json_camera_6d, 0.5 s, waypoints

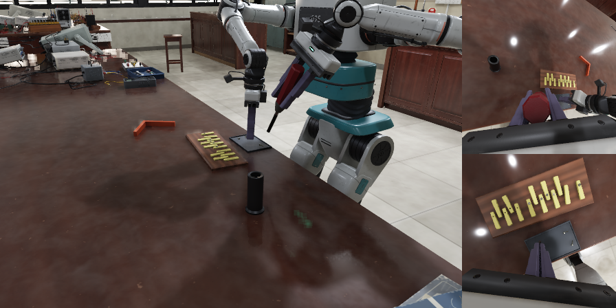R 67 -65 1235, -4 91 41, 11 -40 91, 2. L 133 -146 947, -51 68 54, -45 -74 50, 33. Base. Camera 489, 0 -91 -40
{"right": {"position": [0.067, -0.065, 1.235], "rotation": [-0.993, -0.081, 0.087, 0.112, -0.401, 0.909], "gripper": 0.002}, "left": {"position": [0.133, -0.146, 0.947], "rotation": [-0.734, -0.009, -0.679, -0.454, -0.738, 0.500], "gripper": 0.033}, "base": [0.000, 0.000, 0.000]}

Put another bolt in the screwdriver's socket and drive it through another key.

{"right": {"position": [0.064, -0.074, 1.240], "rotation": [-0.868, 0.135, -0.479, -0.494, -0.349, 0.797], "gripper": 0.000}, "left": {"position": [0.134, -0.148, 0.946], "rotation": [-0.734, -0.009, -0.679, -0.454, -0.738, 0.500], "gripper": 0.000}, "base": [0.000, 0.000, 0.000]}
